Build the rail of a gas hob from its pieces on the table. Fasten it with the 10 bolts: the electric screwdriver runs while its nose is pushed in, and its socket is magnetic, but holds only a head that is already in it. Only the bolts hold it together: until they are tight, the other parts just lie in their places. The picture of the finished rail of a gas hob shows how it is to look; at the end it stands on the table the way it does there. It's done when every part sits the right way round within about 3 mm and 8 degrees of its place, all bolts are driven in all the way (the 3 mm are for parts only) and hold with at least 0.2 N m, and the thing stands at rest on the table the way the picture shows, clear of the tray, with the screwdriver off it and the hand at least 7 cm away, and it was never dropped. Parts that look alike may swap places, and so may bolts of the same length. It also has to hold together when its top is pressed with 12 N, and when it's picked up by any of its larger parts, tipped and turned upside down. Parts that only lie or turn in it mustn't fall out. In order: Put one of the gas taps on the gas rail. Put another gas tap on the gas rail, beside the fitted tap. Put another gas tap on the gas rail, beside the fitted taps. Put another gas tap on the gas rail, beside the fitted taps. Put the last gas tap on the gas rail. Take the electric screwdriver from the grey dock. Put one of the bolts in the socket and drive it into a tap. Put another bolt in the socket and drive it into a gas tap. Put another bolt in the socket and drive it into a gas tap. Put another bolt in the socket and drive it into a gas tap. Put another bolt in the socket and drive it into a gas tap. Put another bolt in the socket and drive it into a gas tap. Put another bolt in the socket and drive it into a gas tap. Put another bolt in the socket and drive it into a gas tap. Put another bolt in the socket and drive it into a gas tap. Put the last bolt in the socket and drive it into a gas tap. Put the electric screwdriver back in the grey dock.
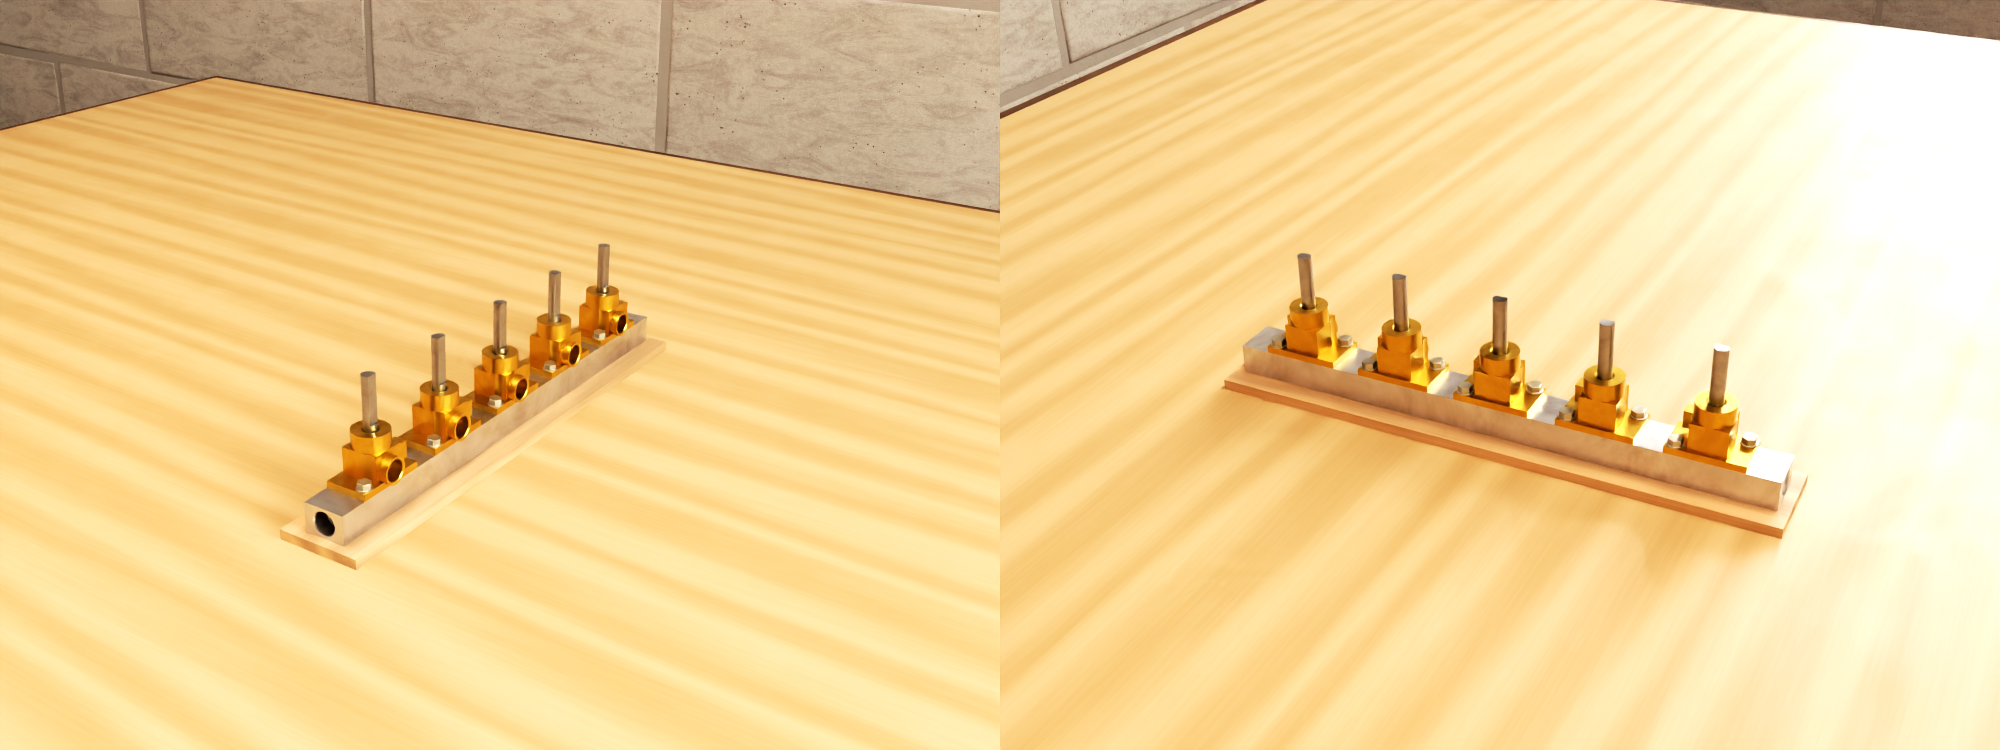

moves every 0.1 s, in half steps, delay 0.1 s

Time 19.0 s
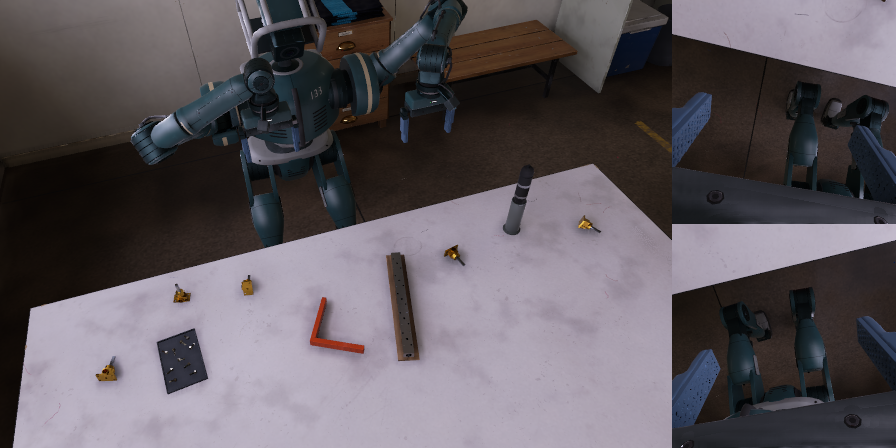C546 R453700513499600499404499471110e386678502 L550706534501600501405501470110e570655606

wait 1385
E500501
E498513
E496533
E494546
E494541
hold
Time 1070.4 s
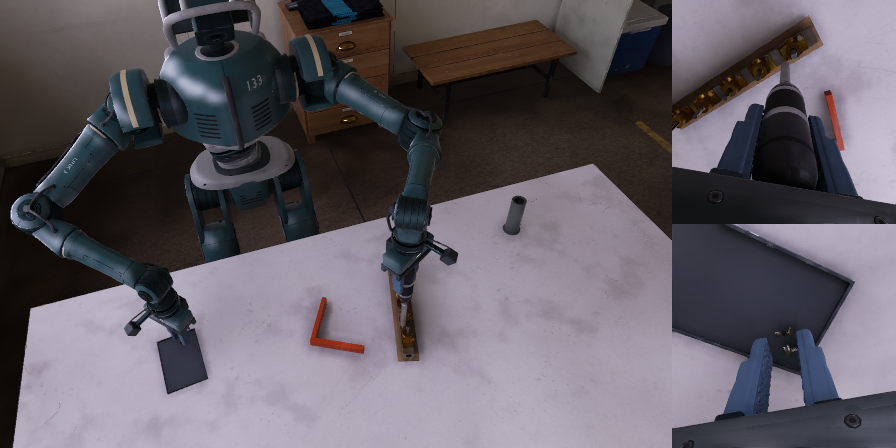C546 R394770426499600500414499551021e329690456 L527724427498600503432501426033e540677499

L500496500
hold
hold
hold
hold
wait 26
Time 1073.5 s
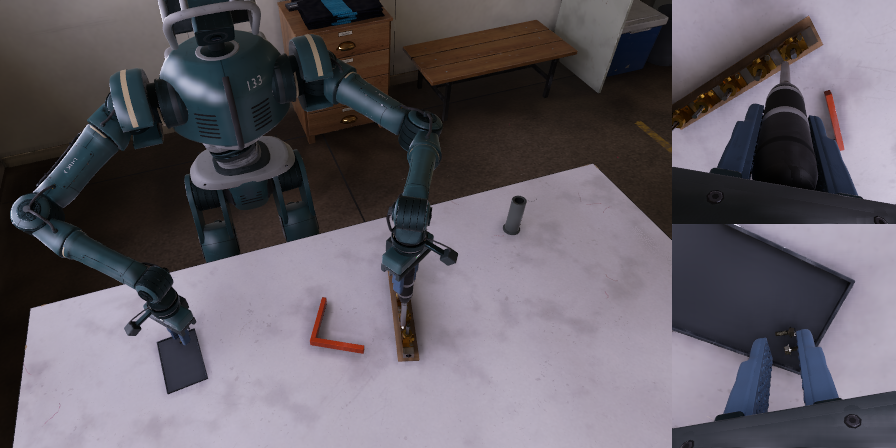C546 R394770426499600500414499551021e329690456 L527723427498600503432501426033e540677499

hold
hold
hold
hold
hold
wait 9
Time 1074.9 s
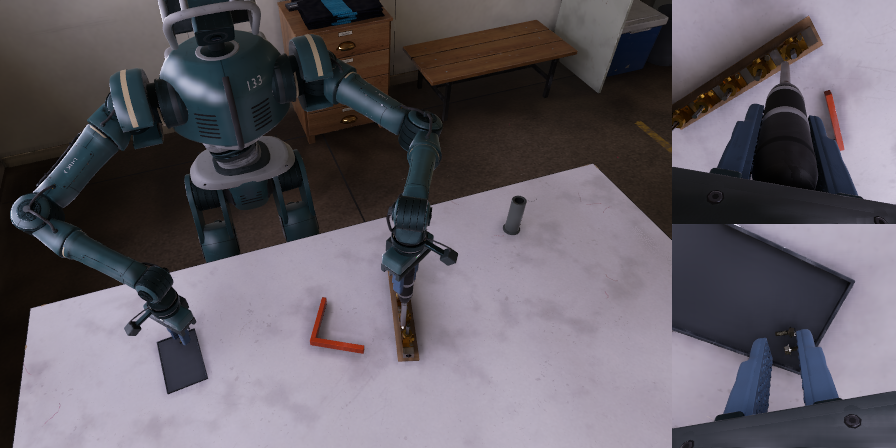C546 R394770426499600500414499551021e329690456 L527724427498600503432501426033e540677499

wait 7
L500500500
L501506498
L501510496
L501510496
L501510498
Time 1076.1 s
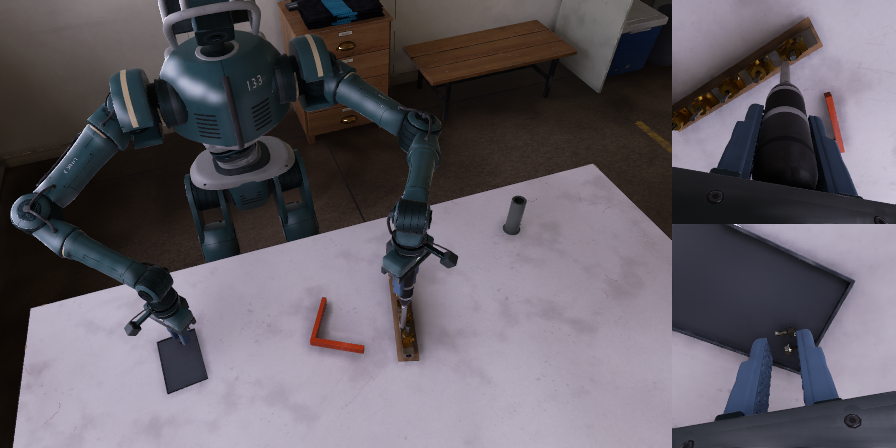C546 R394770426499600500414499551021e329690456 L527726426498600503432501426033e540678499

L500510500
L499510502
L499510502
L500510500
L500510500
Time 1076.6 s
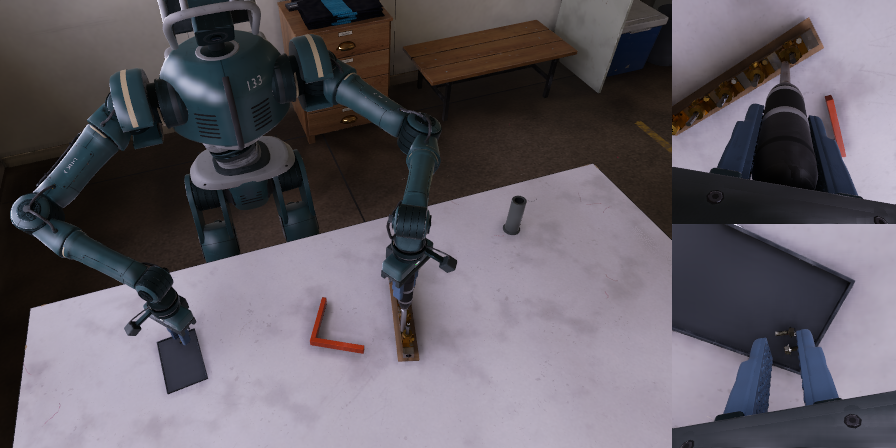C546 R394770426499600500414499551021e329690456 L527729426498600503432501426033e540679499

L500510500
L500508500
L500510500
hold
L500510500
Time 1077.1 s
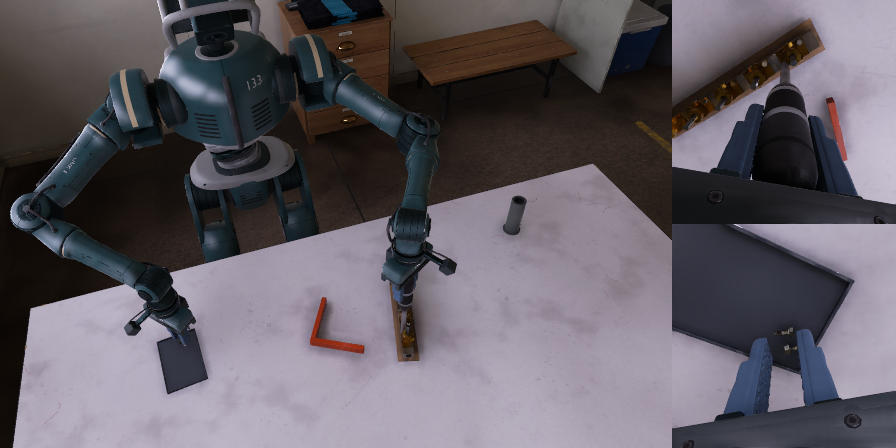C546 R394770426499600500414499551021e329690456 L527731426498600503432501426033e540680499

hold
hold
L500510500
hold
hold
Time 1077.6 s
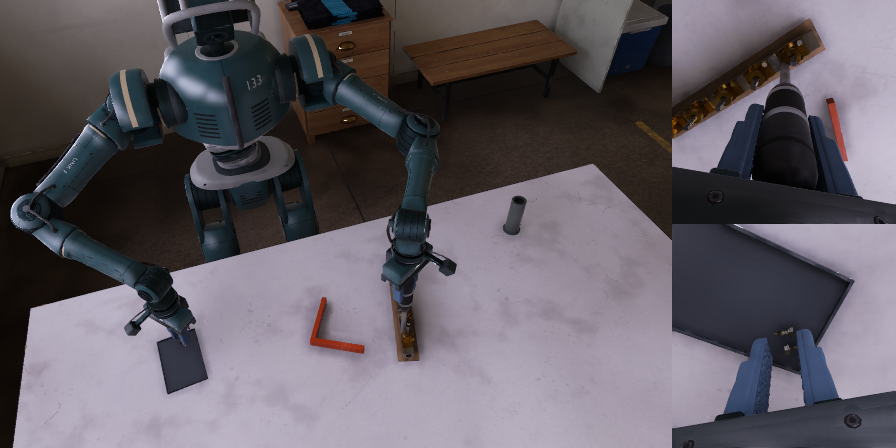C546 R394770426499600500414499551021e329690456 L527731426498600503432501426033e540680499

hold
hold
hold
L500510500e504490501
hold
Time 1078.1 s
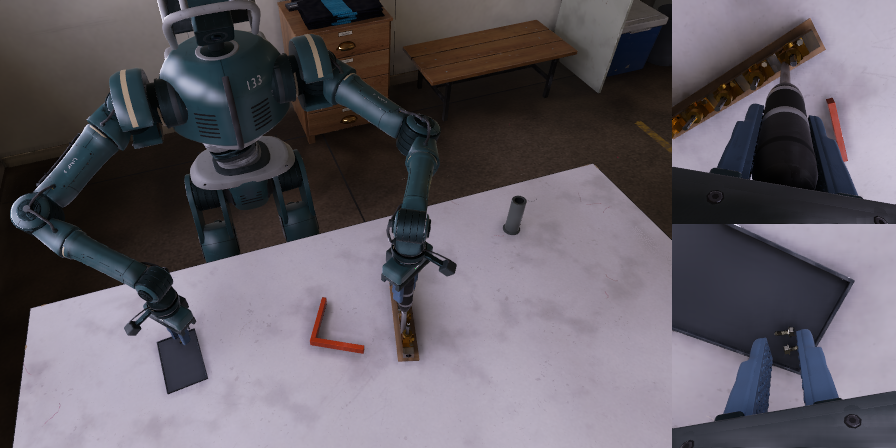C546 R394770426499600500414499551021e329690456 L527731426499600503432501426033e540679499

hold
L500510500500500500500
L500512500
hold
hold
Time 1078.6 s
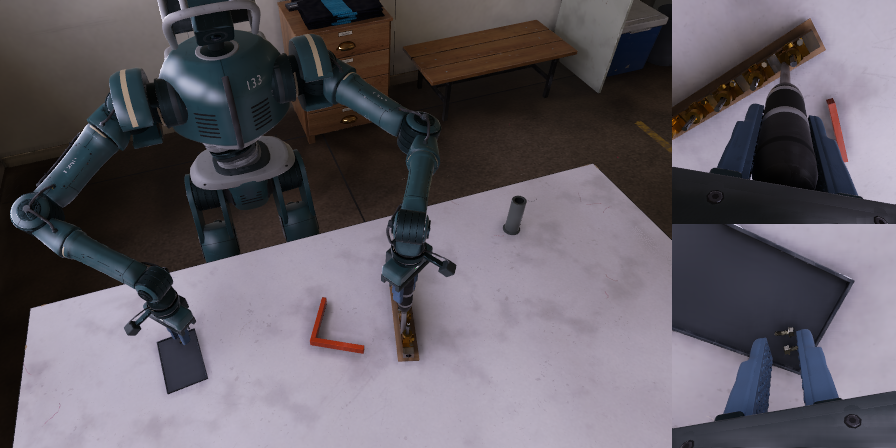C546 R394770426499600500414499551021e329690456 L527732426499600503433502426033e540678499

hold
hold
L500512500
hold
hold
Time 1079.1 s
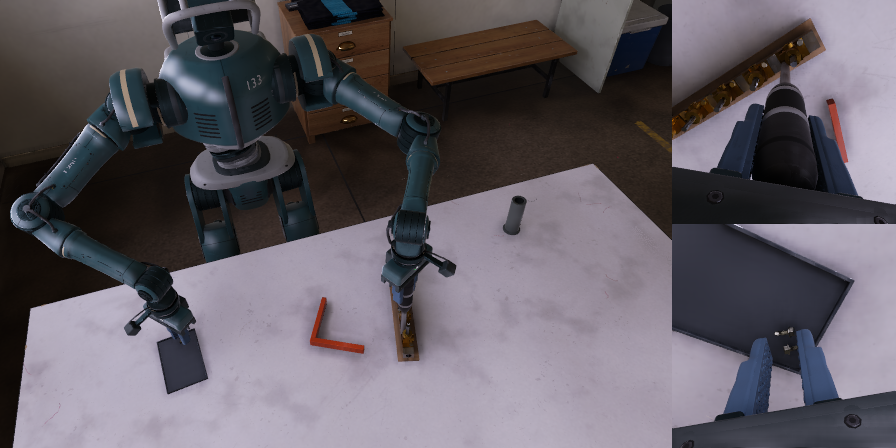C546 R394770426499600500414499551021e329690456 L527732426499600503433502426033e540678499

hold
hold
L500512500
hold
hold
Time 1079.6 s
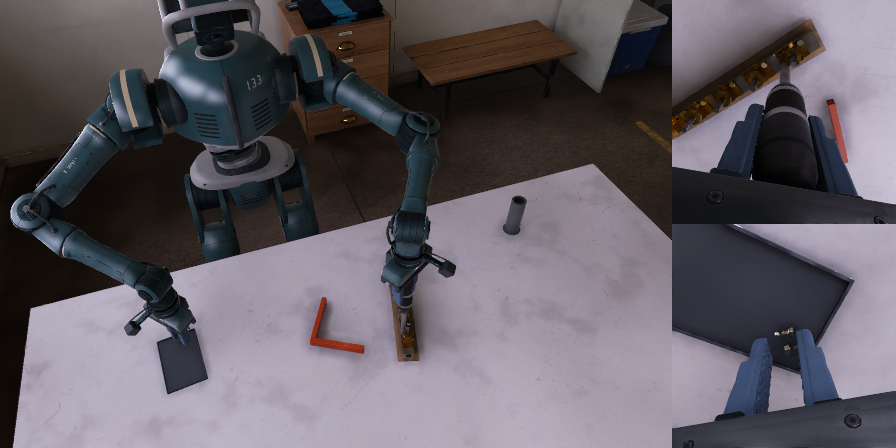C546 R394770426499600500414499551021e329690456 L527732426499600504433502426033e540678499

hold
hold
L502512501
hold
hold
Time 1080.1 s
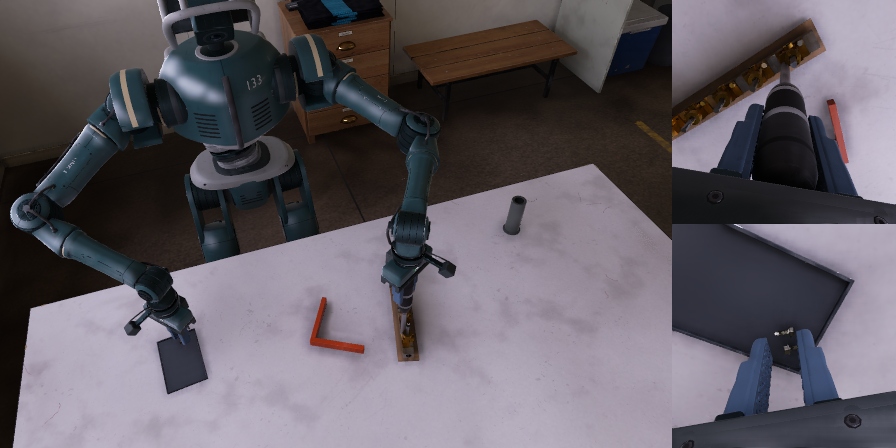C546 R394770426499600500414499551021e329690456 L527732426498600503433501426033e540679499

hold
hold
L500512500
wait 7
R498504499
R498508499
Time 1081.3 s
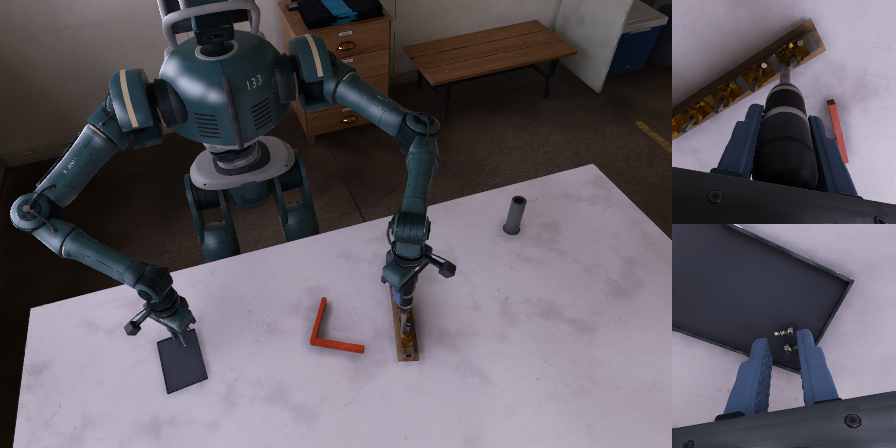C546 R394770426499600500414499551021e329690456 L527732426499600503433502426033e540679499

R498512499
R499516498500502500500
R499518498
R498518499
R500514500
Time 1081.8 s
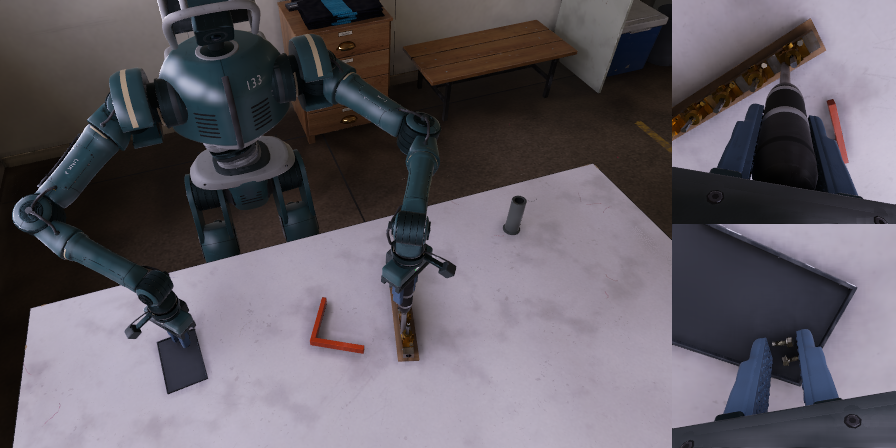C546 R393775426499600500415499552021e330691457 L527732426499600503433502426033e540679499

R500508500500500500493
hold
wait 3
R499500496
R498500493
R497500489
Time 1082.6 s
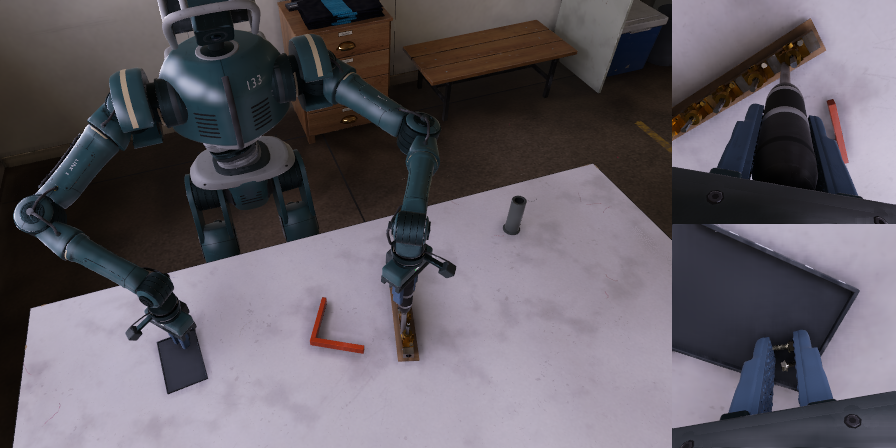C546 R393775425499600500415500552017e330692457 L527732426499600503433502426033e540679499

R498502487
R499500489
R498500491500500500504
hold
hold
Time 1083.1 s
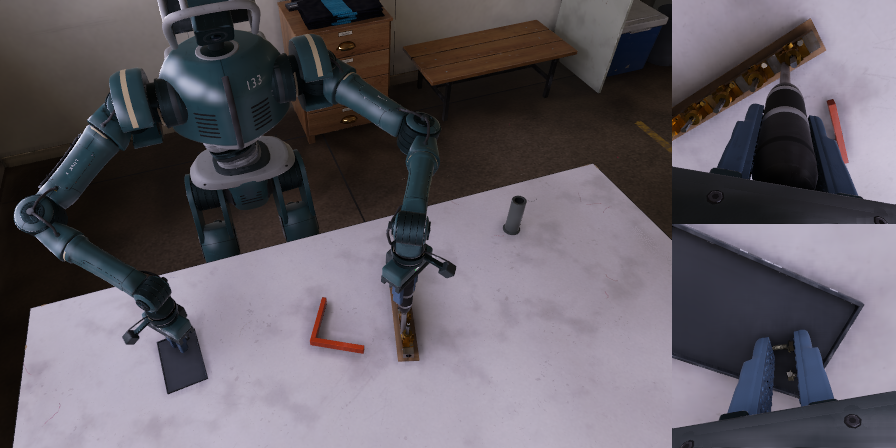C546 R392775423500600500415500552021e330692456 L527732426499600503433502426033e540679499

R501494498500498500500
R501488498500492500500
R501486498500472500500
R502490499499450502500
R502496499499434502500
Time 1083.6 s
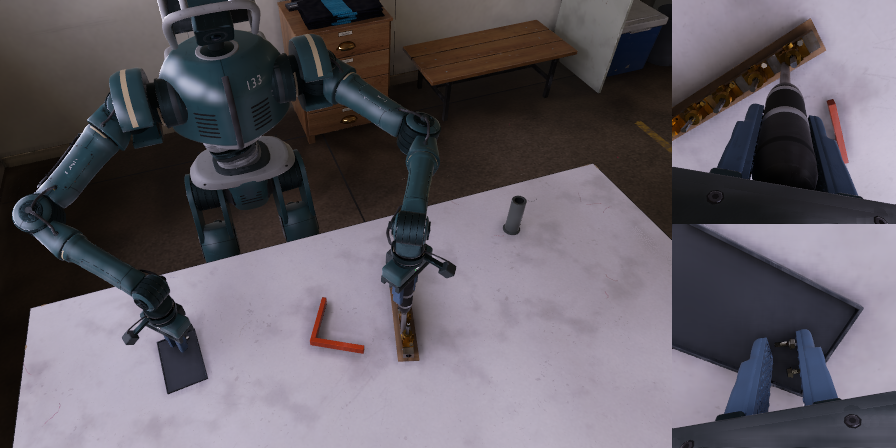C546 R392773422500600500408500539021e330690456 L527732426499600503433502426033e540679499

R504498501502426501500
R504498499502424501500
R502498499500424500500
R501498498500424500500
R501498496500424500500
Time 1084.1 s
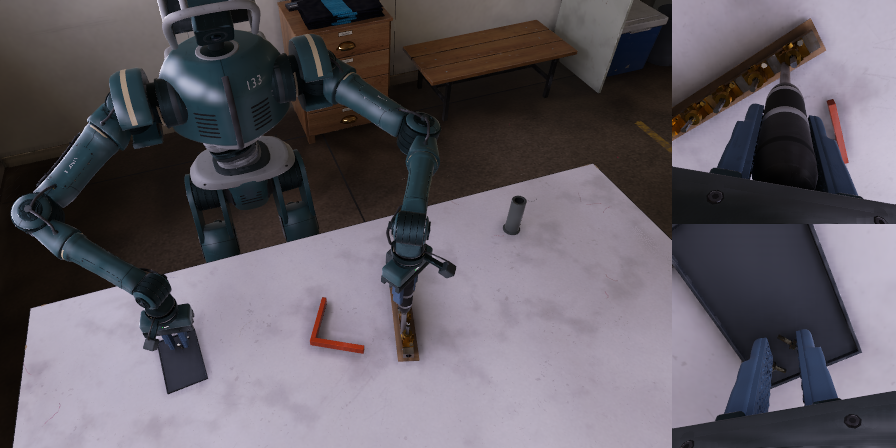C546 R393772423499600499405499470021e330688455 L527732426499600503432502426033e540679499

R506500495500424500500
R505498497500426500500
R503498497500438500500
R502498499500456500500
R502500501500476500500
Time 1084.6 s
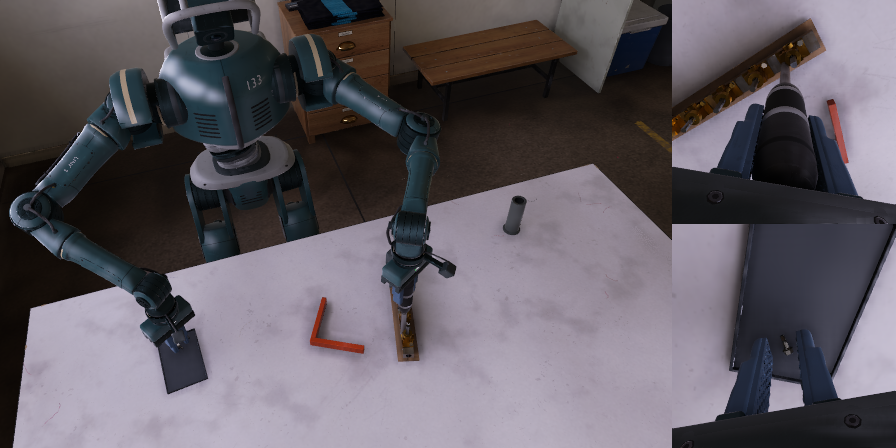C546 R393771423500600498439499421021e331687454 L527732426499600503433502426033e540679499

hold
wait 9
R501500498
hold
hold
hold
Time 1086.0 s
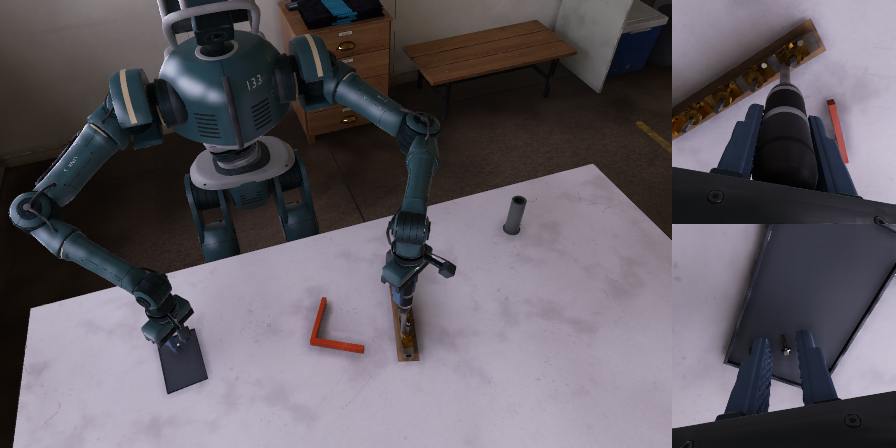C546 R393771423500600498448498415021e331686454 L527732426499600503432502426033e540679499

hold
hold
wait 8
R500502500502498501491
R500506500
R502510501
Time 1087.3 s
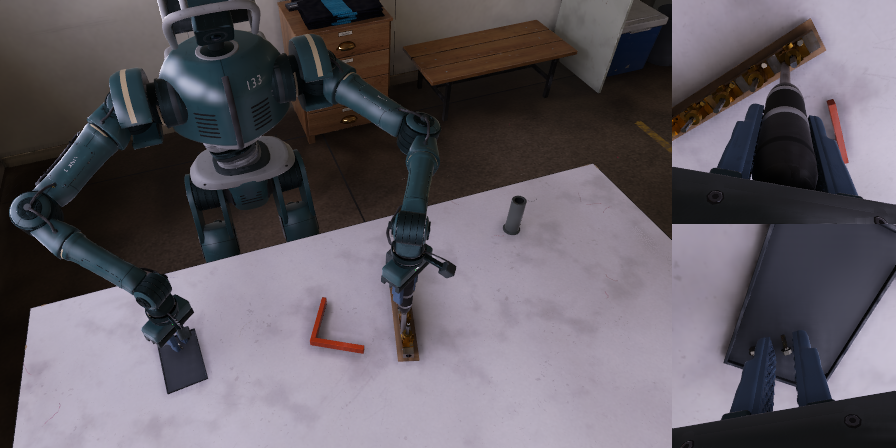C546 R393772423500600499448499414012e331687454 L527732426499600503432502426033e540679499

R502514501500498500500
R500514500
R501514498
R501512498
R500508500
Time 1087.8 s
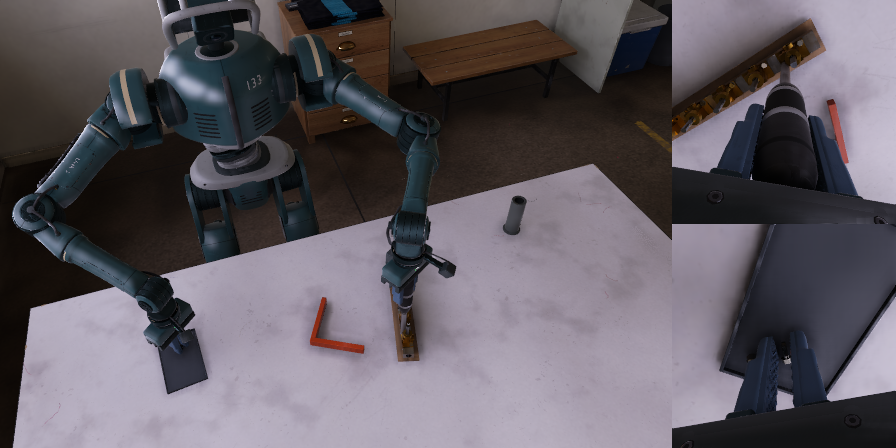C546 R393775423500600499449499414012e332688453 L527732426499600503432502426033e540679499

R500506500
hold
R501502498500500500488
hold
hold
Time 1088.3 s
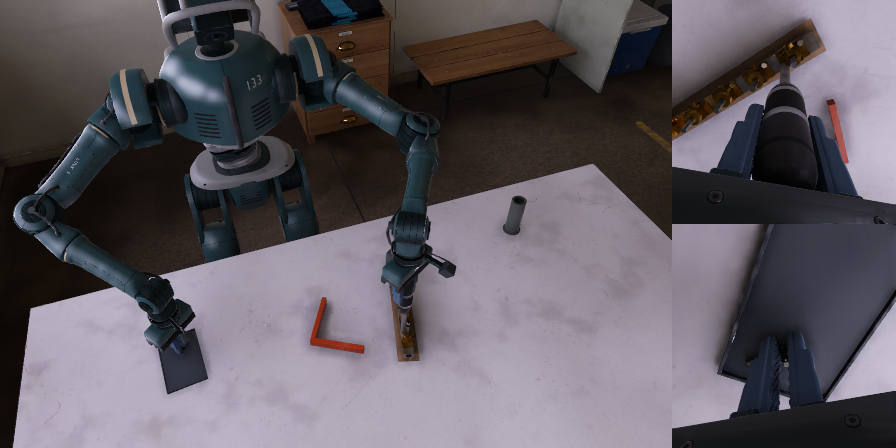C546 R393776423500600499449499414003e332688453 L527732426499600503432502426033e540679499

R502502501
hold
hold
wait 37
R501498498 L500506500
R501490498 L500498500
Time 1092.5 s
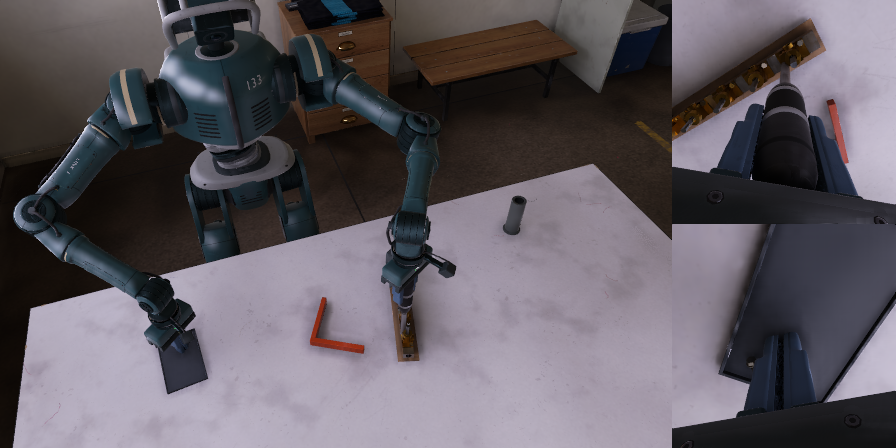C546 R393776423500600499449499414002e332688453 L527732426499600503432502426033e540679499

R504478501500504500500 L500482500
R511464505502512499500 L499464502
R522458509504526493500 L498440501
R534458512508542488500e497486497 L495428503
R549462517513558485500 L485434508498500506500
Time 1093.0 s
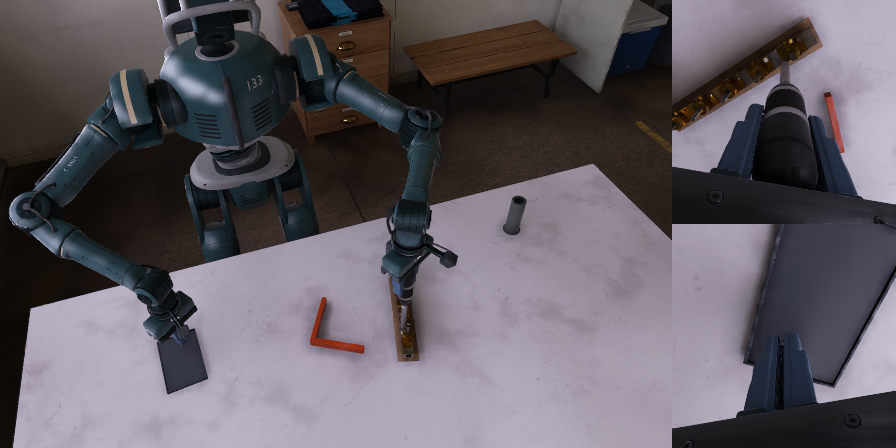C546 R398766425505600502433505426002e331685453 L526721427498600503432501426033e541674498

R563464519516570482500 L470444516497500511500
R568468523518574482500 L450458529492500519500
R568468523522576484500 L432470540490500526500
R570466523526576483500 L421480547488500532500
R571466521530574484500 L414482549488500534500
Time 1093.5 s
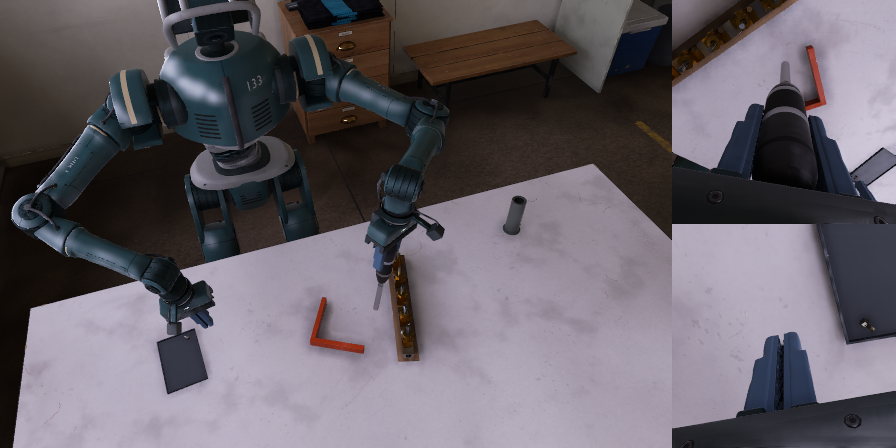C546 R417756430525596510404526488002e334687452 L511710435479598495434482427033e547675507

R567466520533572487500 L412484551487500536500
R563464519535572488500 L413486553487500536500
R563464521539572489500 L414484551488500534500
R568468525543568490500e519506493 L412482549488500534500
R568470525542566492500 L421486541489502530500
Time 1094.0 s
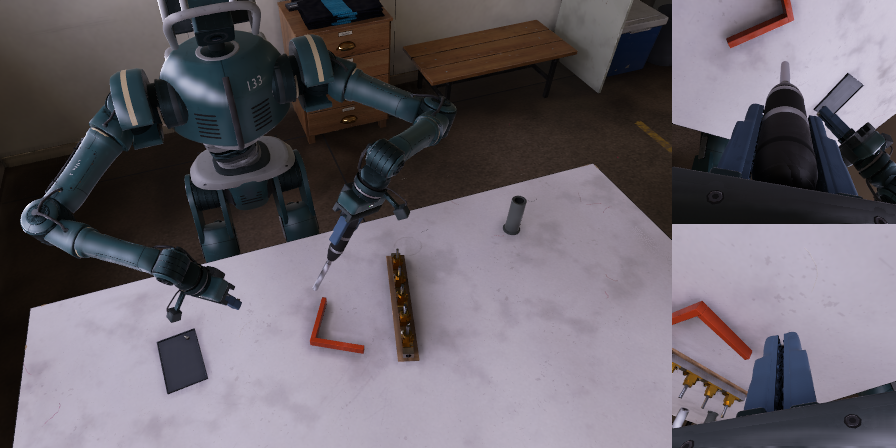C546 R435747436546587519424527559002e338690451 L487706449450585484444454431033e552681520

R562470523544562492500 L438492533491502524500
R554478521540552493500 L458496521493500517500
R549486517530538497500 L474500509497500510500
R538494512520524498500 L487502502
R523502507509512498500 L496502501499500502500
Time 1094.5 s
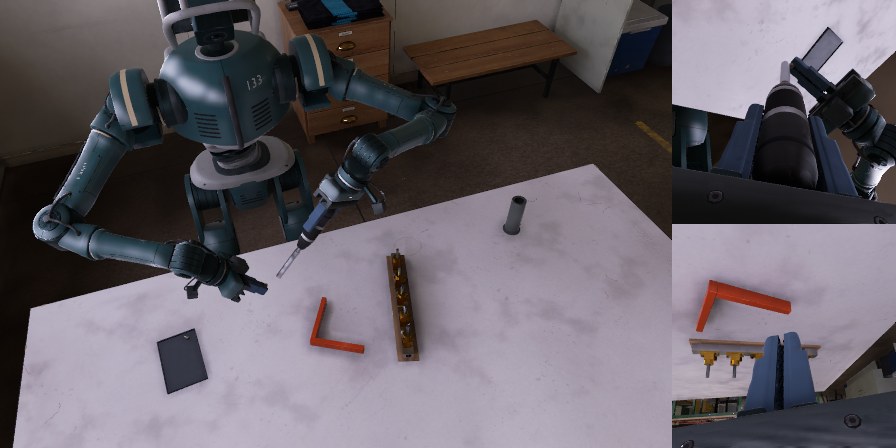C546 R450742440559578523457505590002e344693449 L477706453439577480451444434033e553684523

R509504505
R503502503
hold
hold
L500498500
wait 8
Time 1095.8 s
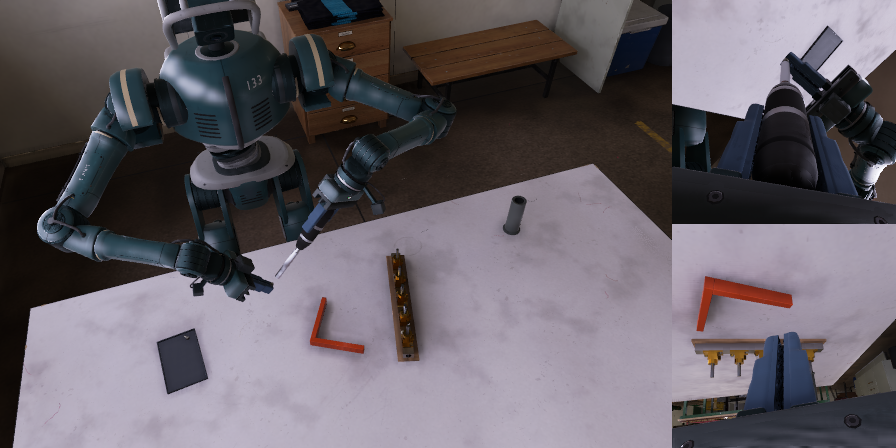C546 R451742441559577523459504591002e345694449 L477706454439577480451443434033e553684524

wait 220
R504496501
R507492504
R511488505502502501500
R511486505
R509486505
R507486504
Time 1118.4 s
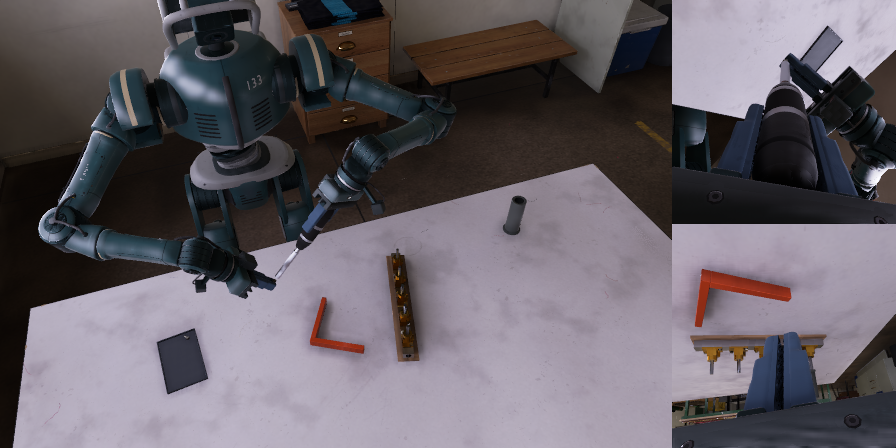C546 R453740442559577523460503591002e347693448 L477706454439577480451443434033e553684524

R505488504
R506492502
R510490503
R511488503
R511486503
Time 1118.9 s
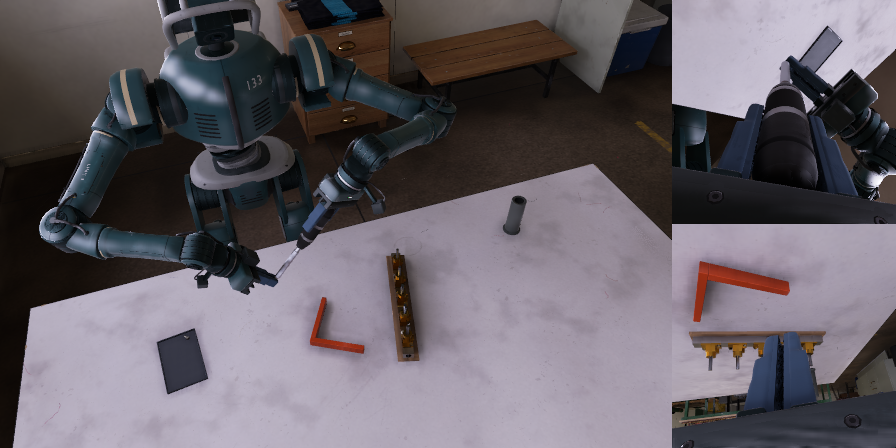C546 R455738442558578523460503591002e348692447 L477705454439577480451443434033e553684524

R509488505
R508490502
hold
hold
hold
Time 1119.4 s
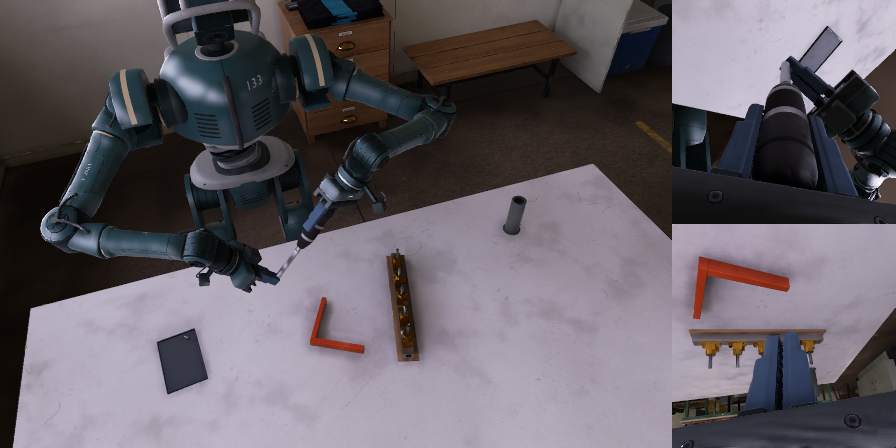C546 R455737443558578523460503592002e349692447 L477705454439577480451443434033e553684524

hold
hold
hold
hold
hold
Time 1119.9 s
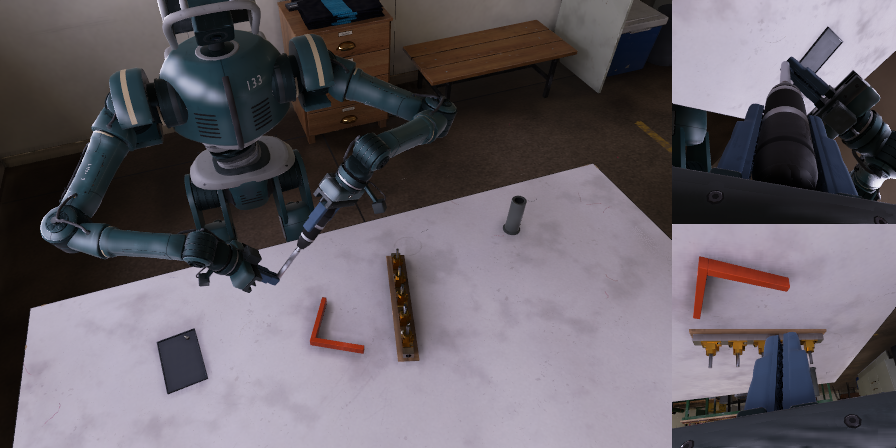C546 R455737443558578523460503592002e348692447 L477705454439577480451444434033e553684524

hold
hold
hold
hold
hold
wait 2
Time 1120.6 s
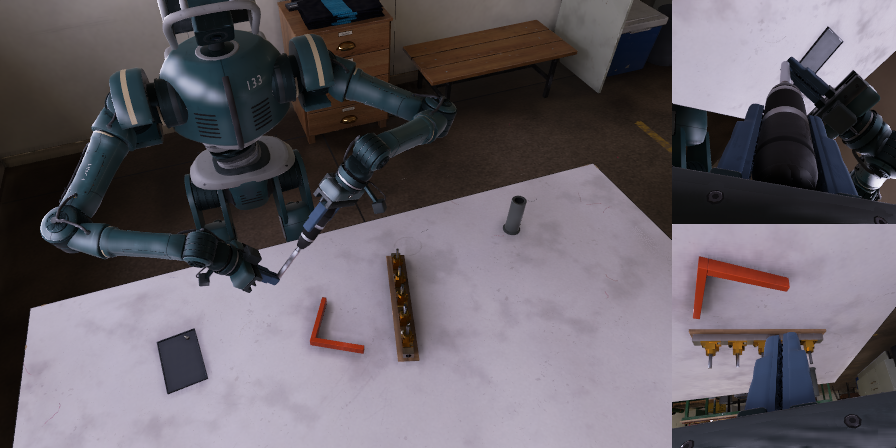C546 R455737443558578523460503592002e349692447 L477705454439577480451444434033e553684524

hold
hold
hold
hold
hold
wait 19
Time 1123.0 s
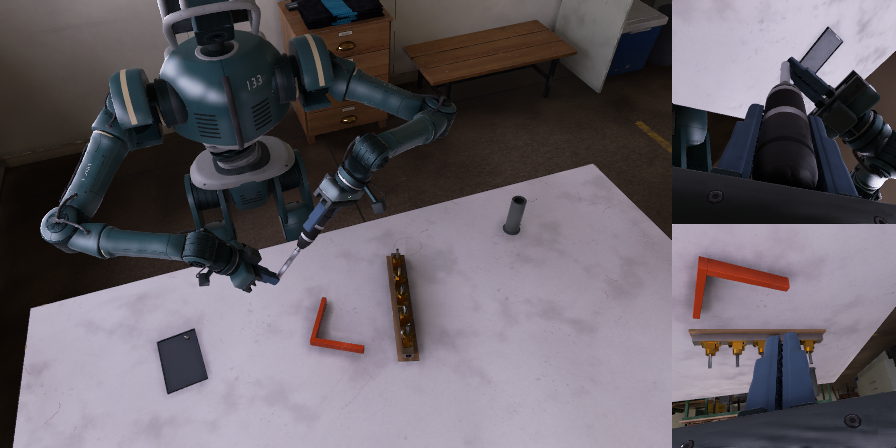C546 R455737443558578523460503592002e349692447 L477705454439577480451444434033e553684524

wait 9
L496502499
L496500499
R505496504501500498514 L498498501
R505496504501500498510
hold
L494500500
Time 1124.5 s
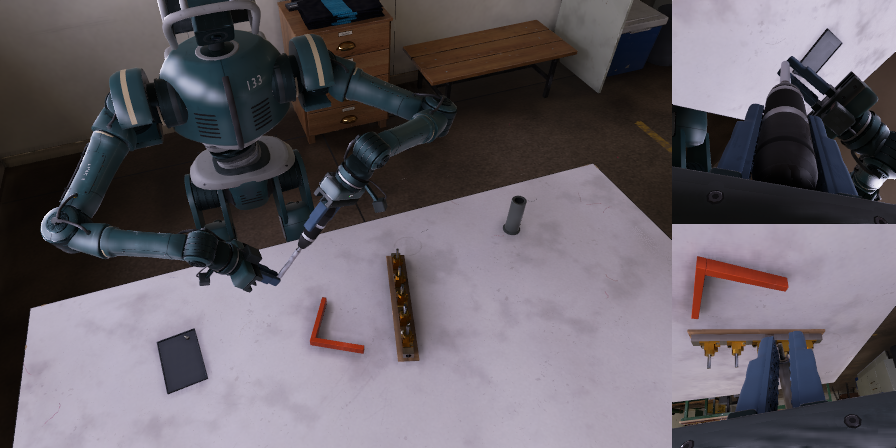C546 R456737443558578523460503592011e349692447 L478705454440577479451444434033e553684524

R502494499 L496500501
R499488498 L499496502
R490486497502502499500 L508494507502502501500
R474492490505510506500 L526492512504500495500
R454506486508520515504 L547490516504500487500
R436522483514534523500 L565496526508500480500
